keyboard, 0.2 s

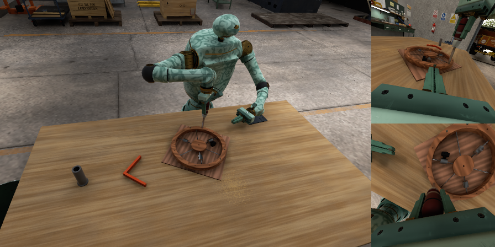R 157 693 901, 9 99 -5, -50 0 -87, 35. L 346 790 925, -83 9 -56, -56 0 83, 2. Base. Camera 1631, 4 66 75, 100 -6 0

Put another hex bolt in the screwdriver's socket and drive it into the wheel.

R> r7 q1 x10 L> x2
